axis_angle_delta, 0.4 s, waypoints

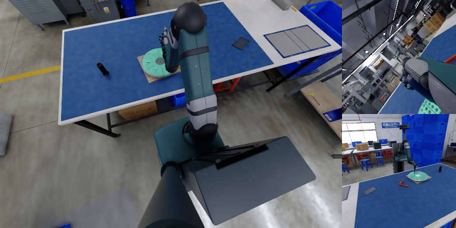R 711 8 228, 82 57 5, 57 -82 2, 0, tips 65 95 80, 21 44 77, 4 43 77. Base. Camera -7 155 733, 34 -12 -93, -33 -95 0

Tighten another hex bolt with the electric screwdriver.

position: 0.1 0.1 0.1; rotation: -0.62 0.77 0.13 0.4; thumb: -0.2 0.1 0.0; index: 0.1 0.1 -0.5; middle: 0.0 0.0 -0.7
base: 0.0 0.0 -0.1
